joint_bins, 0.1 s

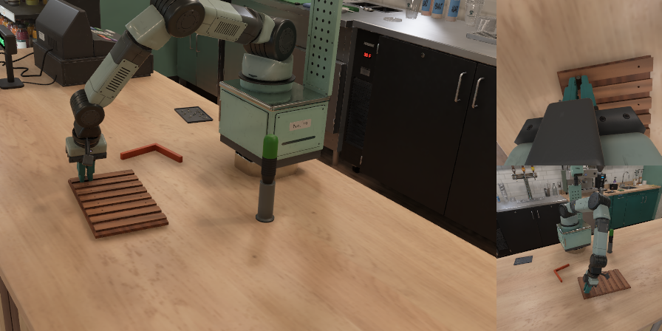R joints -17 67 -29 89 16 32 89, 518 -118 33, -5 -31 -95, -99 15 0, 11. Camera 1018 1282 736, -54 -73 -41, -82 57 6

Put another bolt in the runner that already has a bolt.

128 128 128 128 128 128 128 30
